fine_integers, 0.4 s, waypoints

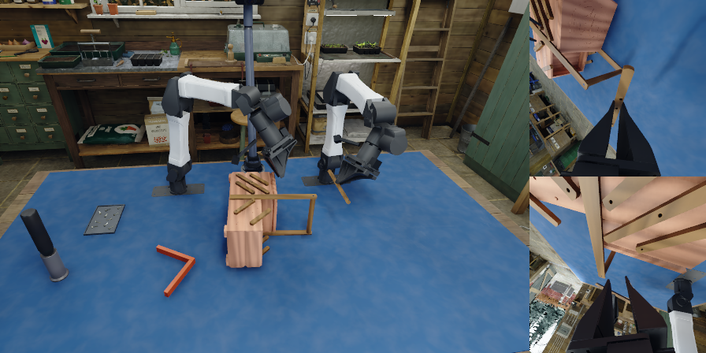R 298 47 204, 28 52 -81, -89 -17 -42, 24. L 320 239 177, 27 -50 -82, -20 81 -56, 11. Camera 1113 -134 744, -82 14 -55, 15 99 2
29771,4664,20369,-20175,14955,1177,2442,31995,23904,17734,-3941,27925,-8262,1102

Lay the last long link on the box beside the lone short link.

28917,9441,20978,-21966,9513,279,2442,31450,23151,18081,-3430,27892,-8780,724
